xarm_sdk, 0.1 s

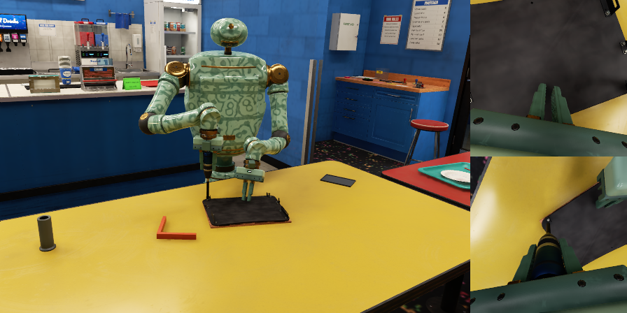R 465 -141 160, 3 -1 -100, 33 94 0, 36. L 492 14 30, 37 -21 -90, -48 -88 0, 12. Base. Camera 1896 -332 661, -93 19 -30, 19 98 3
right.set_servo_cartesian([465.0, -140.8, 159.9, 179.8, 1.5, 160.8])
right.set_gripper_position(279)
left.set_servo_cartesian([492.3, 14.5, 30.0, 179.9, -25.2, -28.7])
left.set_gripper_position(89)
base.move(0.0, 0.0, 0.0)

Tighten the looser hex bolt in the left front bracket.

right.set_servo_cartesian([467.2, -141.3, 158.4, 179.8, 1.6, 160.8])
right.set_gripper_position(0)
left.set_servo_cartesian([492.6, 14.5, 28.5, 179.8, -25.2, -28.6])
